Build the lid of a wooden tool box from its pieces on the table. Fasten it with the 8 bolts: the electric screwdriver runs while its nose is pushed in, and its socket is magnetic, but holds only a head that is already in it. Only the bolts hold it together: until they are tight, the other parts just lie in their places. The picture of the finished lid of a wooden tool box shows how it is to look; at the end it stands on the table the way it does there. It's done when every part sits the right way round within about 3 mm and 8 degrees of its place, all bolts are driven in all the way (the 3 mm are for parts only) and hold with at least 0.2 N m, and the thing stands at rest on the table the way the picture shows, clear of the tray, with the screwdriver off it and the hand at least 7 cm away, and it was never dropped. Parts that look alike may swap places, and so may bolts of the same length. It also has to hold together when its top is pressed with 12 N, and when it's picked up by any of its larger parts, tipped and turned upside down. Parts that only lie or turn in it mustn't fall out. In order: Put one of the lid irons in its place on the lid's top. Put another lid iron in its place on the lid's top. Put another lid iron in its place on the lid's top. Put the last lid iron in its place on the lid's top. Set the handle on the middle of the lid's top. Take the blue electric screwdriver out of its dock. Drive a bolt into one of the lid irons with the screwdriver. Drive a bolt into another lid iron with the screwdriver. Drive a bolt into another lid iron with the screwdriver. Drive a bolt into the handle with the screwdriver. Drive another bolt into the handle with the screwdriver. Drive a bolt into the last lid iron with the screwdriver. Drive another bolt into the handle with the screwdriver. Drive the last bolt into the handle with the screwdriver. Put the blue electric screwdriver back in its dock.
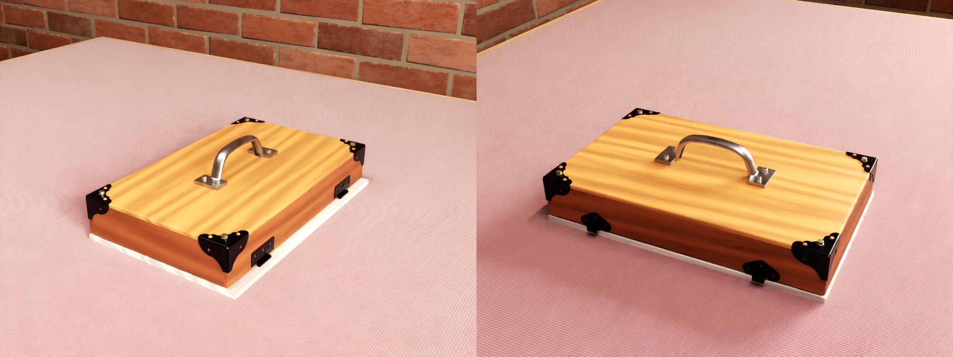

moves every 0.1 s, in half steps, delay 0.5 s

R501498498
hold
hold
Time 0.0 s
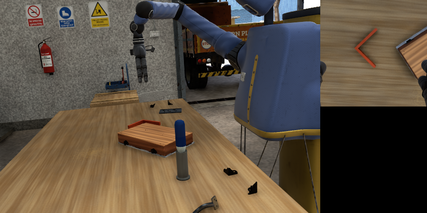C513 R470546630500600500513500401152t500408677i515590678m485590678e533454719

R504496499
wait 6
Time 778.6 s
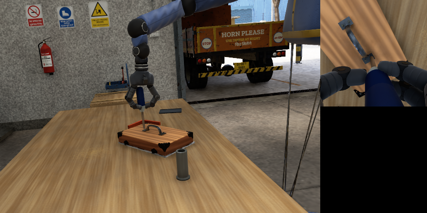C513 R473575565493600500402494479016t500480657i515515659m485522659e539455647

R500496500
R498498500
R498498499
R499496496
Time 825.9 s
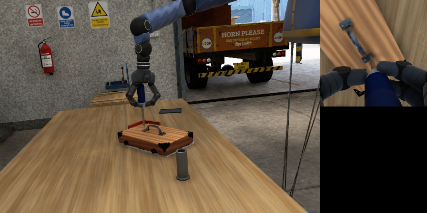C513 R474573565490600498403490479015t500480657i515513659m485522660e541455651

hold
hold
hold
hold
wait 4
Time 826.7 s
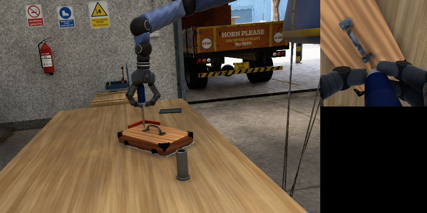C513 R474573565491600498403490479015t500480657i515513659m485522660e541455651

hold
hold
hold
hold
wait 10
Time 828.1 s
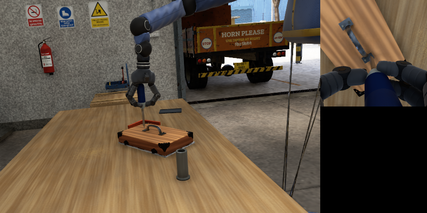C513 R474573565491600498403490479015t500480657i515513659m485522660e541455651

hold
hold
hold
hold
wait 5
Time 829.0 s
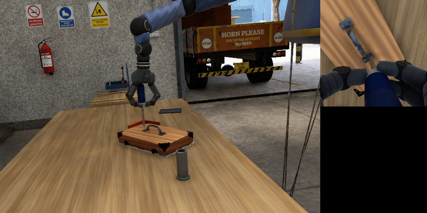C513 R474573565491600498403490479015t500480657i515513659m485522660e541455651

hold
hold
hold
hold
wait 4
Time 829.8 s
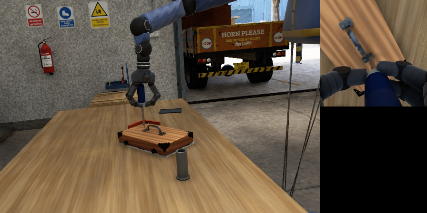C513 R474573565491600498403490479015t500480657i515513659m485522660e541455651

hold
hold
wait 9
R502498500
R502500500
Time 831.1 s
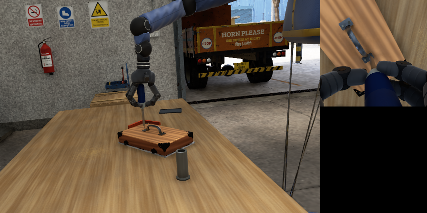C513 R474573565491600498403490479015t500480657i515513659m485522660e541455651

R504502499
R503502497e497502495
hold
R501496498
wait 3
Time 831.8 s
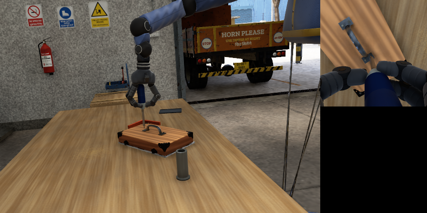C513 R474574566491600498403490479015t500480657i515513659m485522660e541455652

R501496498
hold
hold
hold
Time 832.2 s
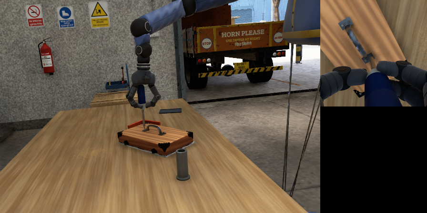C513 R474574566491600498403490479015t500480657i515513659m485522660e540455652

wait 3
R501496498
hold
hold
R501496498
R501498498
hold
hold
R503496497
hold
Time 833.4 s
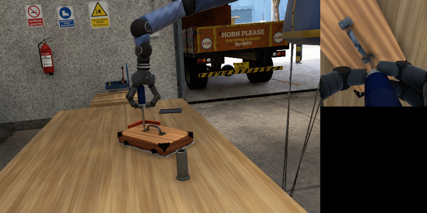C513 R474575566491600498403490479015t500480657i515513659m485522660e540455651

R504496499
R502496500
R500496500
R500496500
hold
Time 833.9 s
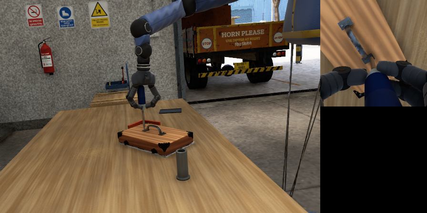C513 R474575566491600498403490479015t500480657i515513659m485522660e540455651

R500496498
R499498496
R501498494
hold
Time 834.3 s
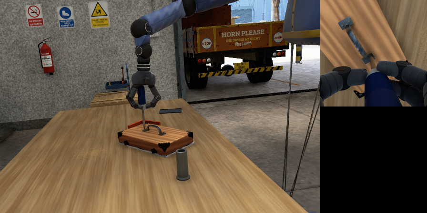C513 R474575566491600498403490479015t500480657i515513659m485522660e540455651

R503496495
R505496497
hold
R506496499
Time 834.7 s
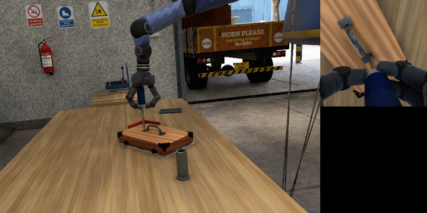C513 R473575566491600498403490479015t500480657i515513659m485522660e540456651

R504496501
R502498501
R500496502
R500496500
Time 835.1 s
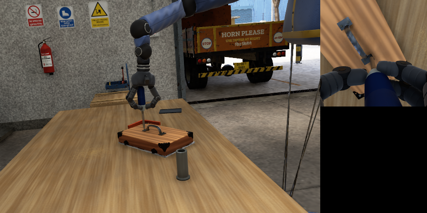C513 R474576565491600498403490479015t500480657i515513659m485522660e540456651

R498496499
hold
R499496496
R501496494
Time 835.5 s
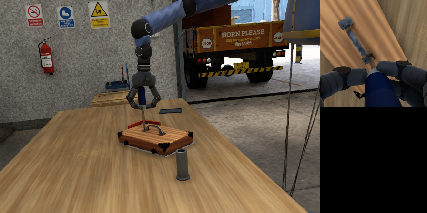C513 R474576566490600498403490479015t500480657i515513659m485522660e541456651

R503496495
R506496499
hold
hold
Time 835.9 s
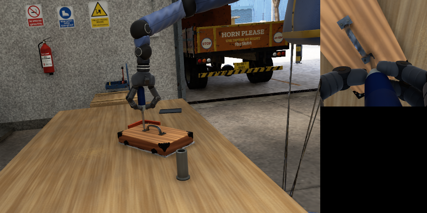C513 R474576566491600498403490479015t500480657i515513659m485522660e541456651

hold
hold
hold
hold
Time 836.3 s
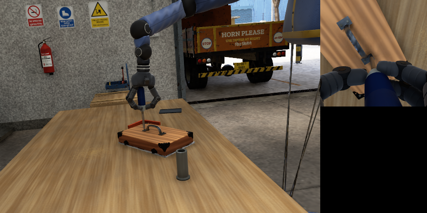C513 R474576566491600498403490479015t500480657i515513659m485522660e541456651

R501496498
R501498498
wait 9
Re517566504
hold
hold
hold
hold
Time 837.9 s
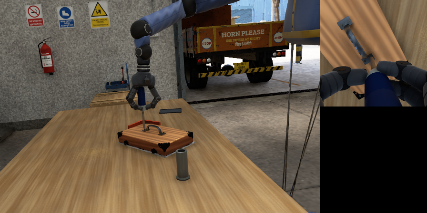C513 R474576566491600498403490479015t500481657i515513659m485522660e541456651

hold
hold
hold
hold
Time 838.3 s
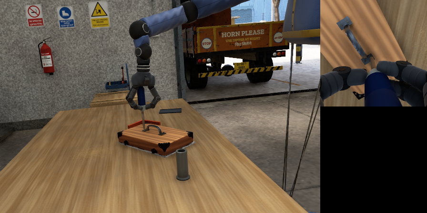C513 R474576566491600498403490479015t500481657i515513659m485522660e543464652

hold
hold
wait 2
Rt500513493
hold
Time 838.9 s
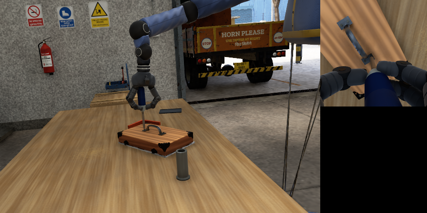C513 R474576566490600498403490479015t500481657i515513659m485522660e543464652

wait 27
R501492498e495488495
R501488498e493476496
R500484498e493474496
R500486498
Re497492497
hold
R501494498
hold
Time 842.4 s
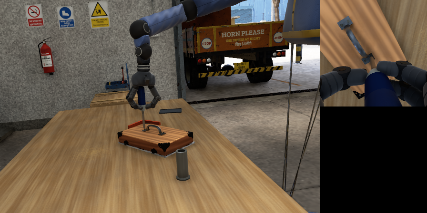C513 R474575566490600498403490479015t500481657i515513659m485522660e542462652

hold
hold
hold
hold
